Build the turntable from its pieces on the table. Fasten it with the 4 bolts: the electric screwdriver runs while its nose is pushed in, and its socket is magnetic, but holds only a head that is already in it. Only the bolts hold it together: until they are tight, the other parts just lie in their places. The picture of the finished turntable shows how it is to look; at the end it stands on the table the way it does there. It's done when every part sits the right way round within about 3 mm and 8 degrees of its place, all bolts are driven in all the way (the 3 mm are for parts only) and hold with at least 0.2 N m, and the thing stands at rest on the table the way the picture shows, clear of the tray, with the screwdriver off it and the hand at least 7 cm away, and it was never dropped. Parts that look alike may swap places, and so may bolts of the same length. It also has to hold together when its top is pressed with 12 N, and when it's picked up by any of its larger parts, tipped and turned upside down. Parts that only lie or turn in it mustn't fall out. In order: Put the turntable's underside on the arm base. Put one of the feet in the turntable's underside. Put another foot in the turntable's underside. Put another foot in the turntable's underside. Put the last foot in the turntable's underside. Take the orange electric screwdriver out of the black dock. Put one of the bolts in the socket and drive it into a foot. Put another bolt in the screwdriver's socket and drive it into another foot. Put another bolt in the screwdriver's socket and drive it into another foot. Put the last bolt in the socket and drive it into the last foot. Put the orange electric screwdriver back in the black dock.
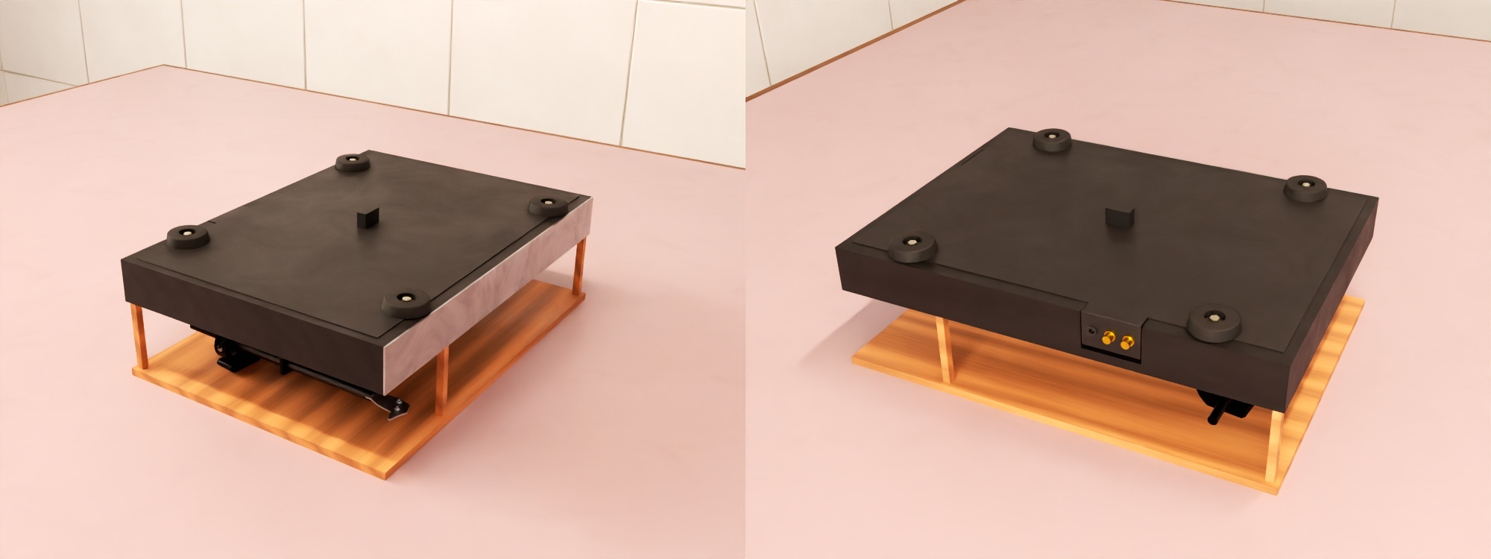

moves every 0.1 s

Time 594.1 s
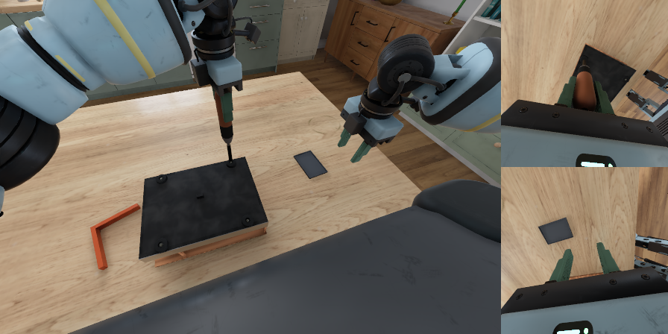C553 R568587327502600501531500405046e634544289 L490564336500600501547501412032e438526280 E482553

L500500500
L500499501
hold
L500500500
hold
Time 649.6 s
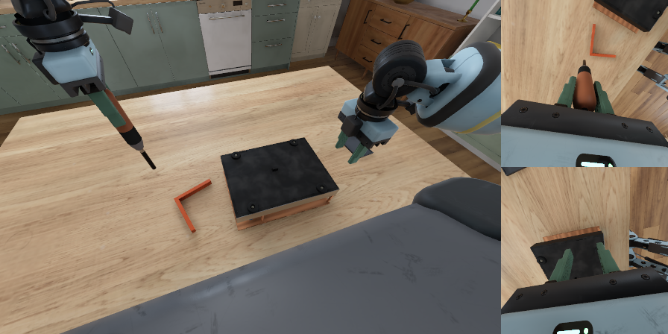C553 R568589328502600501531501405046e636544291 L439556323500600501547501412032e398520262 E482553

B497540499
B497540499
B496539499
B496539500
B496538500
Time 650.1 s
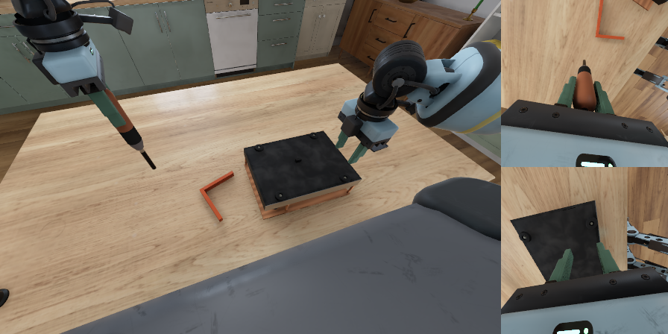C553 R568589328502600501531501405046e636544291 L439556323500600501547501412032e398520262 E482553

B497537500
B497536499
B497534499
B497533500
B497531500
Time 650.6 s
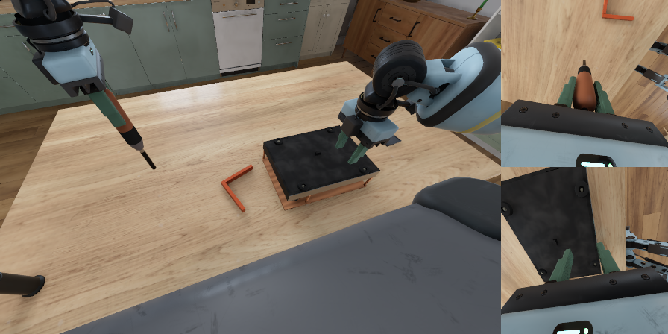C553 R568589328502600501531501405046e635544291 L439556323500600501547501412032e398520262 E482553

B497529500
B497527500
B497525500
B498523499
B498520499
